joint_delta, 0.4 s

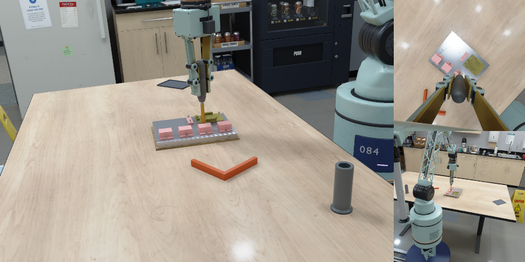R joints 60 21 123 0 36 -129, 318 -511 169, 0 -1 -100, -93 37 0, 31. Torso joints 5. Base. Camera 1488 57 550, -83 -42 -38, -43 90 -6

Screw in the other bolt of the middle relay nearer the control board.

R500505502501496500470 B500500500
